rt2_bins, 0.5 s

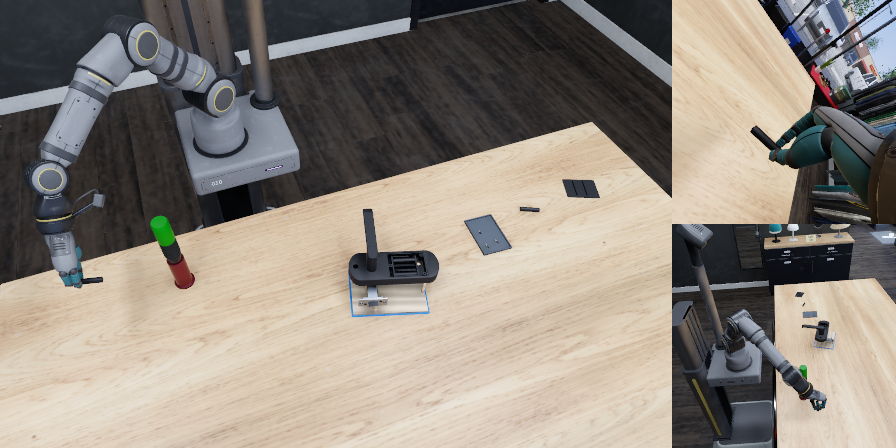R 442 -363 929, -4 -11 -99, 99 -13 -2, 0, tips 13 31 105, 13 50 106, 6 37 56. Base. Camera 1124 -66 1789, -58 22 -79, 35 94 0

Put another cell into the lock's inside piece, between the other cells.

0 185 152 143 108 129 110 255 128 128 128 128 128 128 128 128 128 128 128 128
